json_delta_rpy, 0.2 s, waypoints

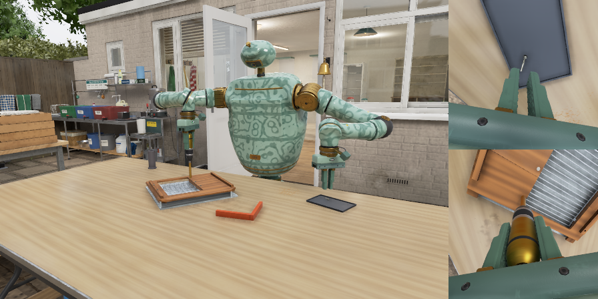R 439 -173 940, 0 0 -100, 99 17 0, 30. L 313 399 816, 0 0 -100, 70 -72 0, 12. Base. Camera 1456 730 1182, -80 -56 -19, -57 82 -2

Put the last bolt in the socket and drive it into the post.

{"right": {"position": {"x": -0.1, "y": -0.5, "z": -4.4}, "rotation": {"roll": 0.0, "pitch": 0.1, "yaw": 0.0}, "grip": 0.16}, "left": {"position": {"x": 0.3, "y": 0.1, "z": -11.4}, "rotation": {"roll": 0.2, "pitch": 0.0, "yaw": -0.1}}, "base": {"forward": -0.1, "left": -0.3, "turn_left": 0.0}}
